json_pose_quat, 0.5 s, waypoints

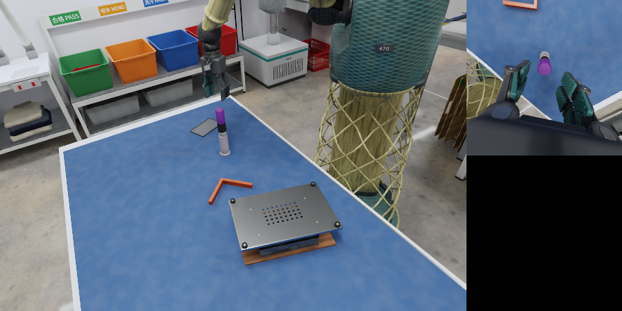R 395 -571 299, 2 0 -100, -13 -99 -1, 60. Base. Camera 1362 -61 831, -71 -35 -61, -37 92 -9
{"arm": {"position": [0.395, -0.571, 0.299], "rotation": [0.003, -0.998, 0.067, -0.009], "gripper": 0.060}, "base": [0.000, 0.000, 0.000]}

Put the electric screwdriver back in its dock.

{"done": true}
